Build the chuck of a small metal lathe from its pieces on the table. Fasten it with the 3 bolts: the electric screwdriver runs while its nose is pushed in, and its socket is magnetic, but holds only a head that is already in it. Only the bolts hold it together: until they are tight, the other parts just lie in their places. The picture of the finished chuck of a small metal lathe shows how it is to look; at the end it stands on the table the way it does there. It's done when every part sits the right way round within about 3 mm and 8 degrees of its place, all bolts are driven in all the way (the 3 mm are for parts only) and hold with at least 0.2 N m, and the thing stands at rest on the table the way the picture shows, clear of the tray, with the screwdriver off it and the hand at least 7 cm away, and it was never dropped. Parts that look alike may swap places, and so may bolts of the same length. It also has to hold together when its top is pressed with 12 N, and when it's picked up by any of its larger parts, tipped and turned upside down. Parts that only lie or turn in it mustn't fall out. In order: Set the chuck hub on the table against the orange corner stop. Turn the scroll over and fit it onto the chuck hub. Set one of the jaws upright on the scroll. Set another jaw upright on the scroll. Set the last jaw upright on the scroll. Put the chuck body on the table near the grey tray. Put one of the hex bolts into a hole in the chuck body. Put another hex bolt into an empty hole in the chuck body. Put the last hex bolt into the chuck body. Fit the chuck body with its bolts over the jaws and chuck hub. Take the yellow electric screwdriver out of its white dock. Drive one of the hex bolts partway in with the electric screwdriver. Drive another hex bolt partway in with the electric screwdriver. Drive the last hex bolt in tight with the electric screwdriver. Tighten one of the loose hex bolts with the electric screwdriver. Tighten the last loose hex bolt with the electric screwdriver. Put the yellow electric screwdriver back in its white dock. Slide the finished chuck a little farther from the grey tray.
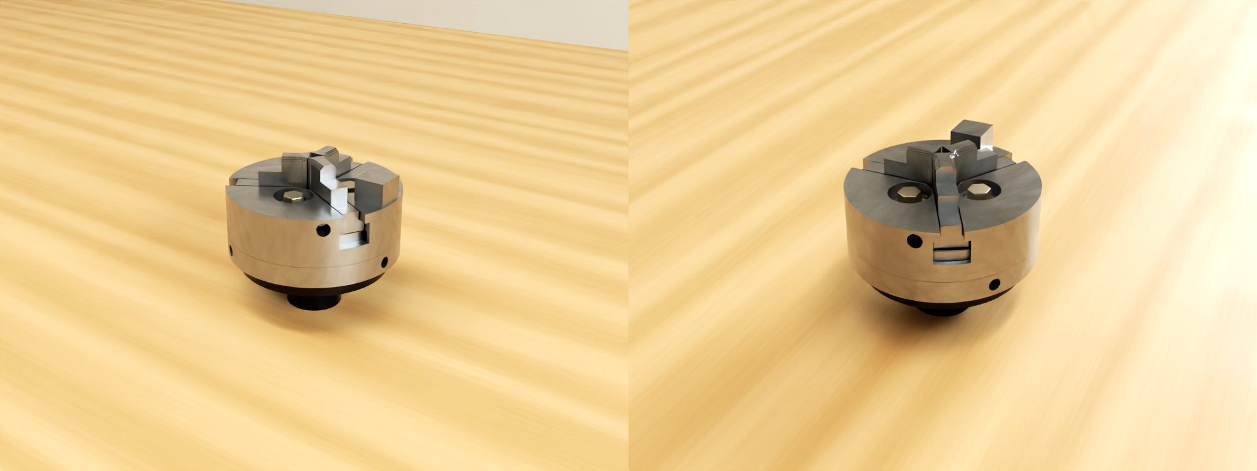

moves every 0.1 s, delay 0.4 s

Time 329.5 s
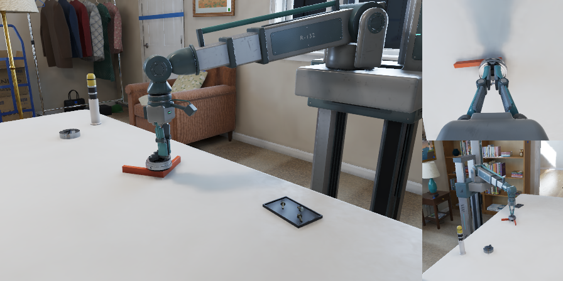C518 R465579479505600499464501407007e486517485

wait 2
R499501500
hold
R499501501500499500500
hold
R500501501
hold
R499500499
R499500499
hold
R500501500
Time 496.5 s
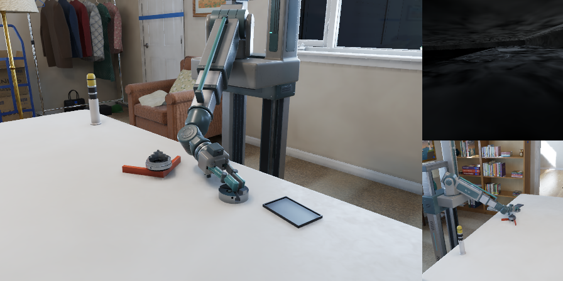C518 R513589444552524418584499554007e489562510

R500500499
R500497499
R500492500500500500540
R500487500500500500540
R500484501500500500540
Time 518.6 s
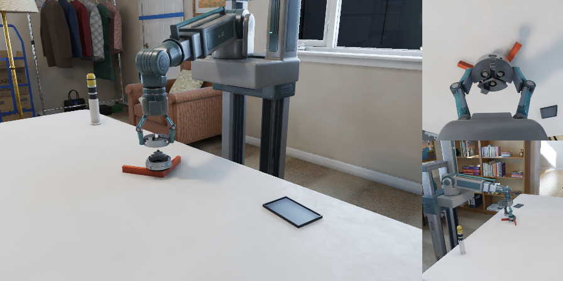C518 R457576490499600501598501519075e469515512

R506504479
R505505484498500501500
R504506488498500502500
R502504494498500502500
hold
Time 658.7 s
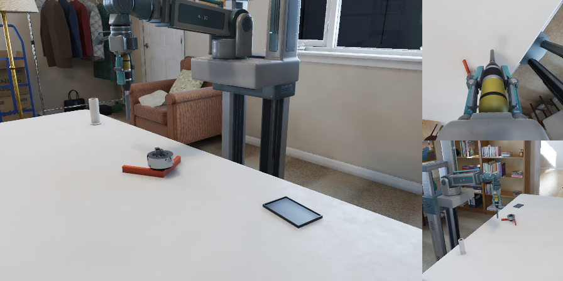C518 R425535533501600499544500590035e444481547

R465492552501515500500
R466492554501515500500
R466494555501515501500
R465495554501516501500
R465495554501516500500
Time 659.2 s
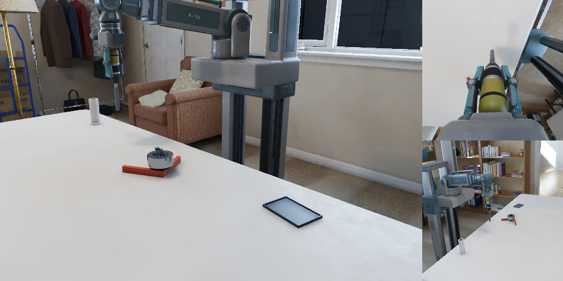C518 R410532554501600500563499578035e433479564

R465494553500516500500
R466494554500515500500
R467494554501515500500
R466494554501515500500
R465493554501516500500
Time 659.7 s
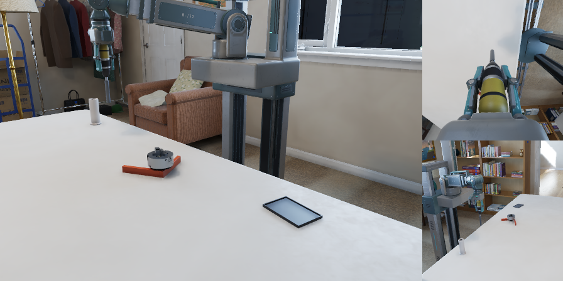C518 R395530577501600500579499561035e420477582

R464493554500516501500
R465494554501516501500
R467496551501515500500
R470498547501513500500
R478503534500509500500
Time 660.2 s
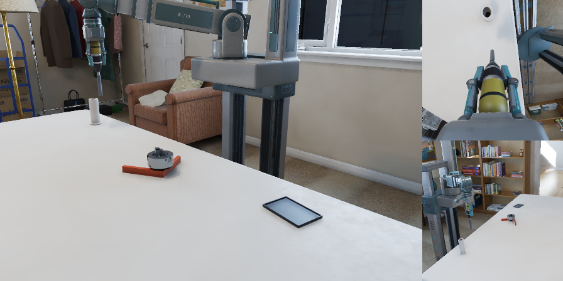C518 R382528598501600500590499544035e407475600

R486508520500506500500
R494509508
hold
R500501500
hold
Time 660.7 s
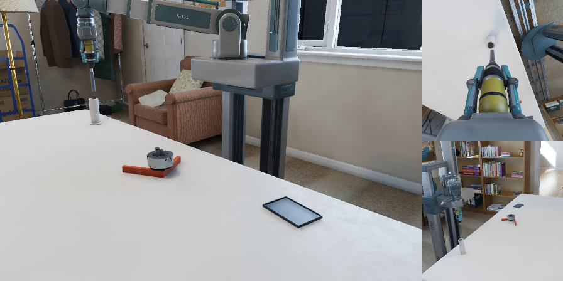C518 R371529616501600500596499527035e396475615

hold
hold
hold
hold
hold
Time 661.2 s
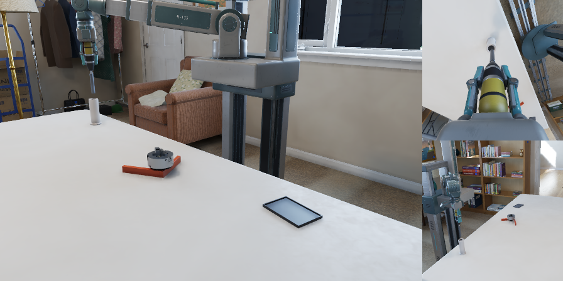C518 R371530616501600500596499527035e395476615

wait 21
R499502500
R498508501
R498514501
R499518501
R499523501
R499528501
R499533501
R499536500
R500537499
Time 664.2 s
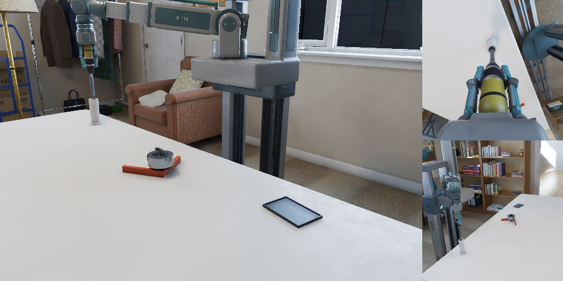C518 R370535616501600500596499527035e394481615

R500538498
R500534498
R501528499
R501518500
hold
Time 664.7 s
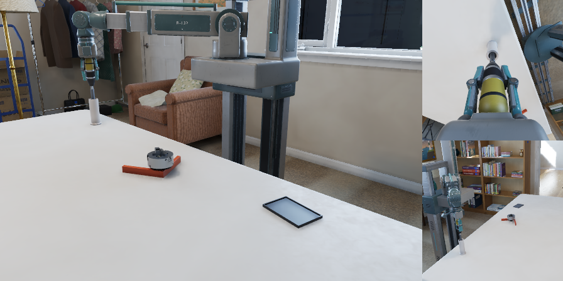C518 R370550616501600500596499527035e394494615

hold
hold
hold
hold
hold
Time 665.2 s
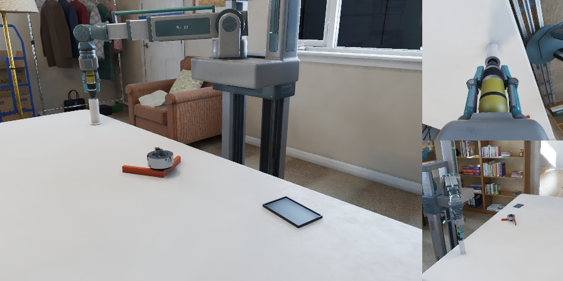C518 R370559616501600500596499527035e394501615

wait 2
R500501500
R500503500
R500504499
R499505499
R499505500
R499505501
R500505501
R500504500
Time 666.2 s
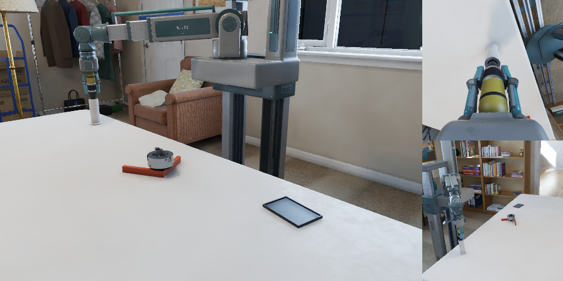C518 R370561616501600500596499527035e394502615

R500503499
hold
hold
hold
hold
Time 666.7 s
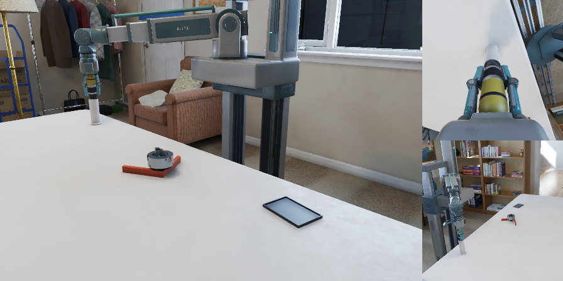C518 R370563616501600500596499527035e394504615

hold
hold
hold
R499502499500500501527
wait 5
R501501500500500499535
R501496500
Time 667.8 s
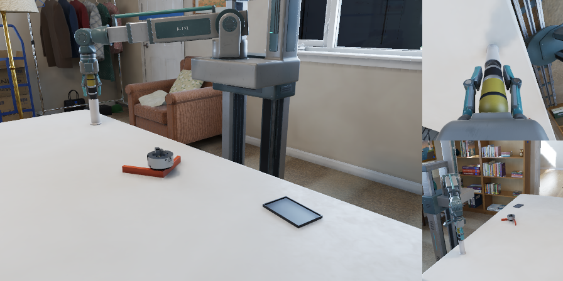C518 R369563616500600501596500527058e394504615

R500490500
R499479500
R499471500
R500463500
R501459500
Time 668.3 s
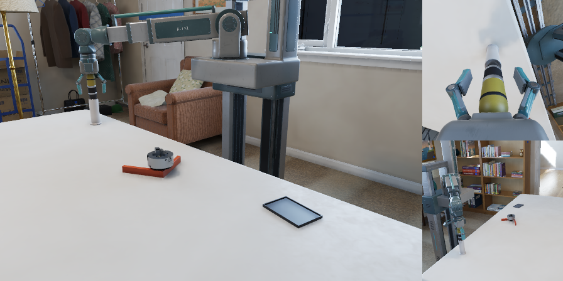C518 R370562616501600500596499527096e394503615

R502458499
R502461499
R501469499
R500478500
hold
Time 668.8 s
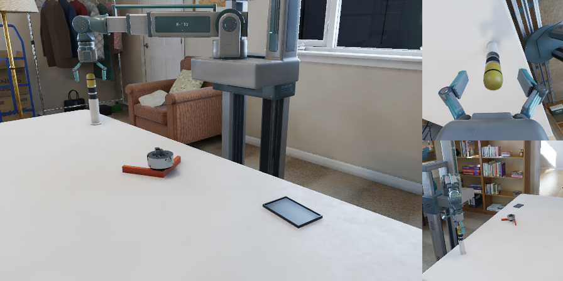C518 R370545616501600500596499527096e394491615

R499495500
hold
hold
hold
hold
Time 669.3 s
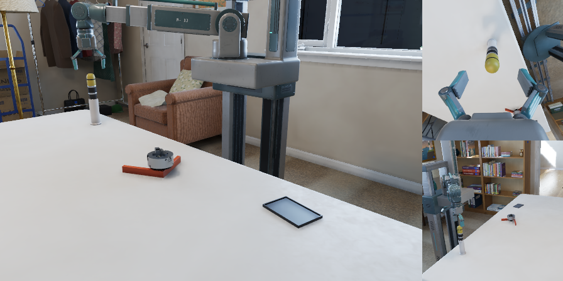C518 R370538616501600500596499527096e394483615

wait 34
R502501498500499500500
R505502492500498500500
R511505482500496500500
R518508470500493501500
R525511460500490501500
R531511453500488500500
R534512450499487500500
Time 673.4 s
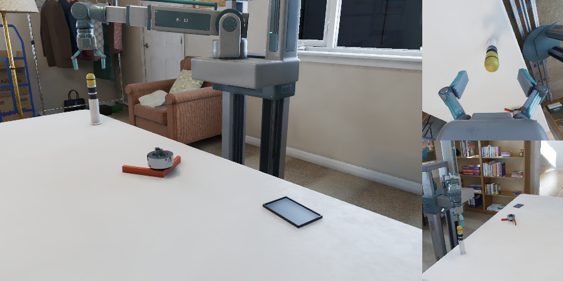C518 R372539612501600501595499530096e396484613

R535514449499486500500
R535516449499486500500
R535517449500486500500
R536516449500486500500
R537515450499486500500
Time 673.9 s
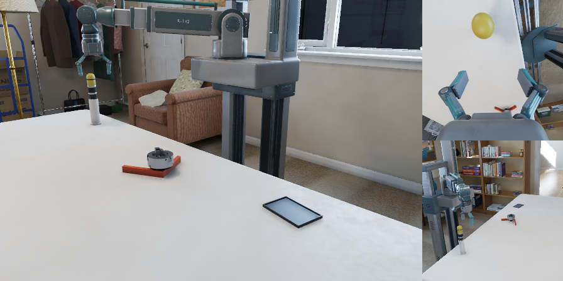C518 R383543595500600501590500544096e408488597

R536514450499486500500
R535513449499486500500
R534513448499487500500
R534514449499487500500
R535515449499487500500
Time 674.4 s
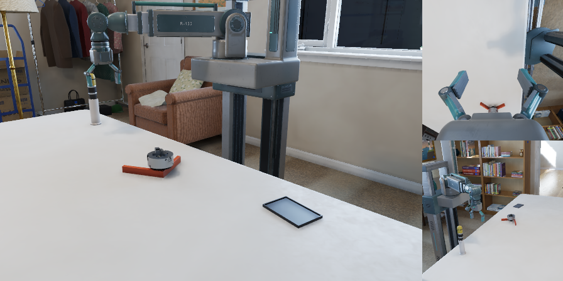C518 R398550573500600501579500562096e423493580

R535516447500486500500
R534516445500486500500
R534516444499486499500
R534516445499486499500
R535515446499486499500
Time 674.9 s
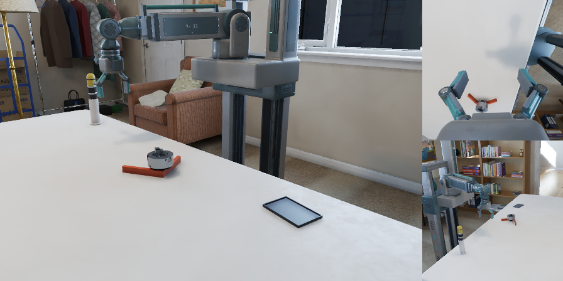C518 R413556552499600501565500576096e435498564

R535513447499486500500
R536513447499486500500
R535512448499486500500
R535512448499486500500
R535511448499486500500
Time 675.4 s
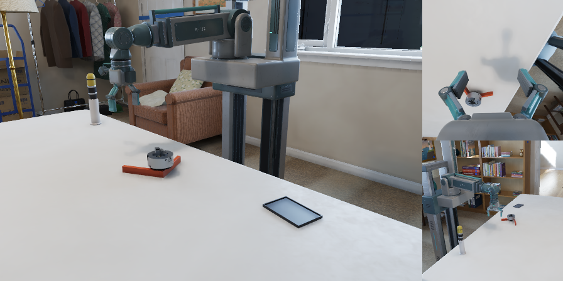C518 R427563529499600501548500588096e446503545

R536511448499487499500
R537512448500487499500
R538514449500486499500
R537515452499486500500
R534514456499487500500
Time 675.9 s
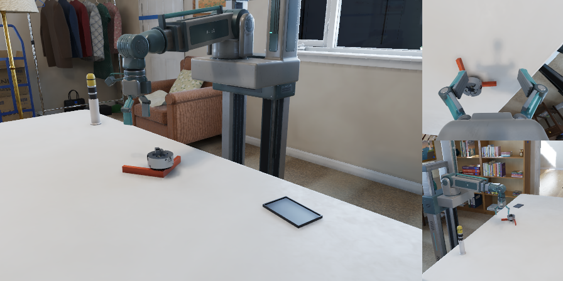C518 R444568505499600500528500596096e458507527

R528512463499489500500
R520508471499492499500
R513505480499495499500
hold
hold
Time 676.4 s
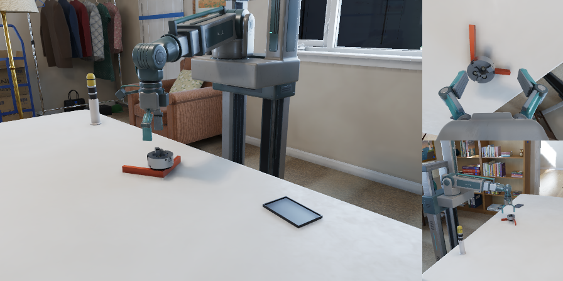C518 R457573487499600500511500599096e469512510

R501500499500500500500
hold
hold
hold
hold
